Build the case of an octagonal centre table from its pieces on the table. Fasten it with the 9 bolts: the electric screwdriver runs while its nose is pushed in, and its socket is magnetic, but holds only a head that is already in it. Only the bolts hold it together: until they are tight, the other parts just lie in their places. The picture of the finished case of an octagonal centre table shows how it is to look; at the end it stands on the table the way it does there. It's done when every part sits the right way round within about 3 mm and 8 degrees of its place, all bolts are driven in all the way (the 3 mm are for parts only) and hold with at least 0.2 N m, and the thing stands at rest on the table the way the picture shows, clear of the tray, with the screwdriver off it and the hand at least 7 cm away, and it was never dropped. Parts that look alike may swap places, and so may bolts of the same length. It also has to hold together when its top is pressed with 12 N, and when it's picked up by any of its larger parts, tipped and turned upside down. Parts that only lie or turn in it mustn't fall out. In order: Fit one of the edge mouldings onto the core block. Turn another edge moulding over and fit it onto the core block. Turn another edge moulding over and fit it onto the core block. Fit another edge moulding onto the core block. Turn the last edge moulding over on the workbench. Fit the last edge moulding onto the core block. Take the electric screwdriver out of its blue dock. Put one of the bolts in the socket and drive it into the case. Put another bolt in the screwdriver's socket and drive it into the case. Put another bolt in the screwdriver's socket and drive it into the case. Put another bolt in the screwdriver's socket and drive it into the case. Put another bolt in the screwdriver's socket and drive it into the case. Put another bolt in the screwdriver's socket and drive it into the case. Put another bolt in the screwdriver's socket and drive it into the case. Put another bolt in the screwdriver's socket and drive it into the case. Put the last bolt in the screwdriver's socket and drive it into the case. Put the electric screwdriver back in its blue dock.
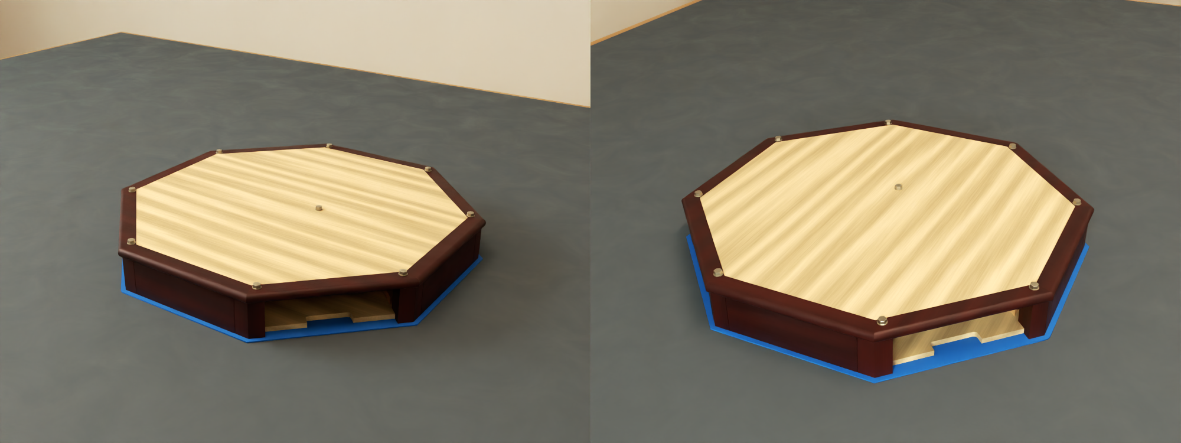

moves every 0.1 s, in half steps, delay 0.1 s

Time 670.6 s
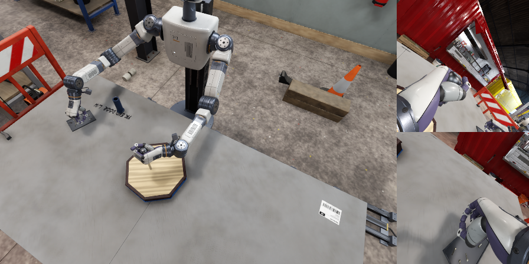C557 R343746419516599496468501405000t518538606i520551608m507545563r490543556l478542551e368715521 L430706356408496539538516591000t536435602i519465572m506467572r491471569l479472567e522719432

R542482491500460500500
R542484491499460504500e497488486 Lt497491495
R540482493498460506500
R540484493499462509500 L502510497
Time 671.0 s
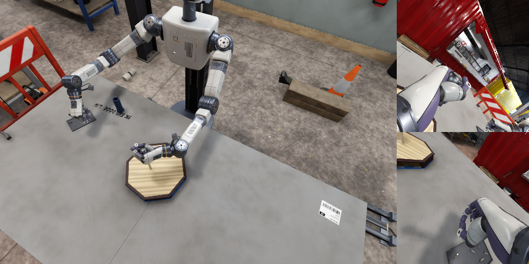C557 R351742418516599500495501400000t518538606i520551608m507545563r490543556l478542551e368713518 L430707356408496539538516591000t536435602i519465572m506467572r491471569l479472567e522719432

R540482493498462511500 L501512498
R539486492497464512500
R539486492496464514500
R539486492493464517500 Li502492482
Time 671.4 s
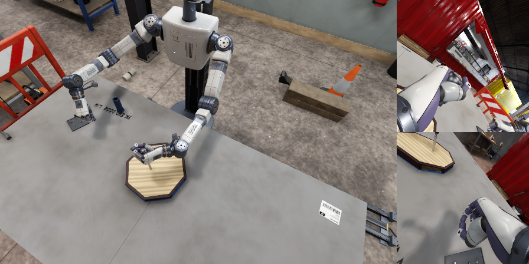C557 R359739417508600502521500402000t518538606i520551608m507545563r490543556l478542551e368711515 L430707356408496539538516591000t536436603i519465572m506467572r491471569l479472567e522719432

R539486495492464519500
R539486495492466519500 L501512498t498490494
R538486496491468518500
R538486496488468518500
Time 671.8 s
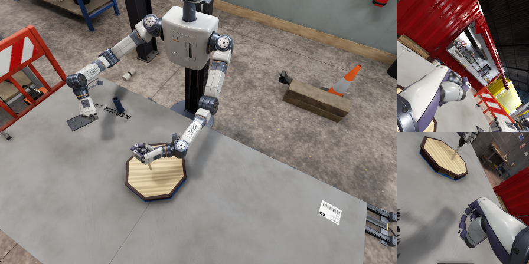C557 R366736415495600497544500410000t518538606i520551608m507545563r490543556l478542551e368711514 L430707356408496539538516591000t536436603i520465572m506467572r491471569l479472567e522719432

R535488497486468517500
R537488495485468519500 L501512498m499489483l499487479
R535488494483470518500
R534488496483470518500 Lr498489481
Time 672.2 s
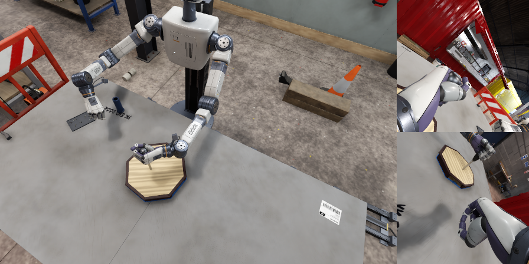C557 R374733415484598486563499422000t518538606i520551608m507545563r490543556l478542551e368712515 L430707356408496539538516591000t537436603i520465572m505467572r491471569l479472567e522719432

R531488496482470517500
R533488498479470517500
R531490496477472516500 Lt497490493l498487479
R534490496478472515500
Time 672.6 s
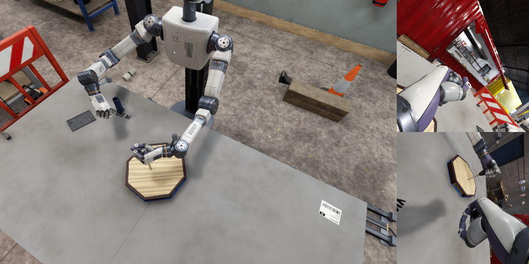C557 R380730413477592469577499437000t518538606i520551608m507545563r490543556l478542551e368713517 L430707356408496539538516591000t537436603i520465572m505467572r491471569l479472567e522719432

R532490495478472515500
R531490496477472513500
R530490498475472512500 Li501492482
R532490499473472511500
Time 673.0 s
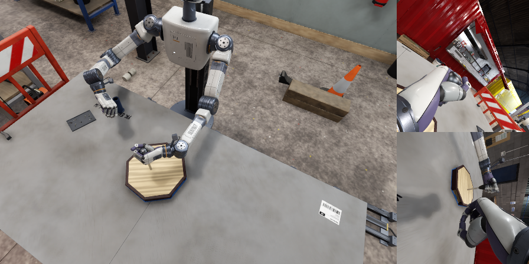C557 R387727412475583451588499453000t518538606i520551608m507545563r490543556l478542551e368715520 L430707356408496539538516591000t537435602i520465572m505467572r491471569l479472567e522719432

R533490498472472510500
R534490499473474509500
R535488497471476507500 Lm500489482
R538486496468478508500
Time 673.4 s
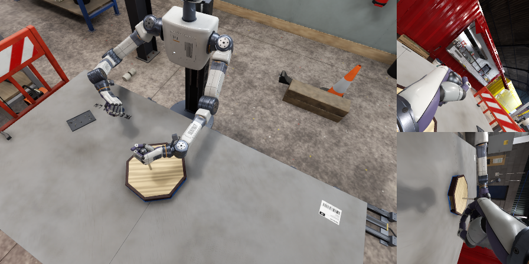C557 R393724412480571432596499471000t518538606i520551608m507545563r490543556l478542551e369718523 L430707356408496539538516591000t536435602i519465572m505467572r491471569l479472567e522719432

R539486495466482509500
R542488494464486507500
R545488494464490507500
R547488495462494506500
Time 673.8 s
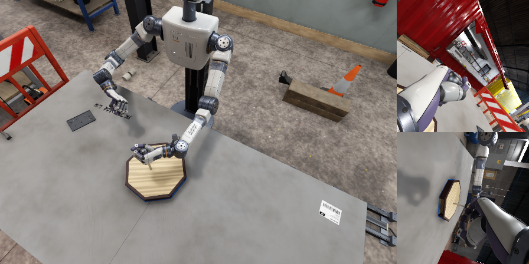C557 R401721411487552416599499484000t518538606i520551608m507545563r490543556l478542551e371723527 L430707356408496539538516591000t536435602i519465572m505467572r491471569l479472567e522719432

R549488494461496505500 Lt497491495
R547488495462498504500 Li502492482
R538488496466500504500 Lr499489482
R524494496
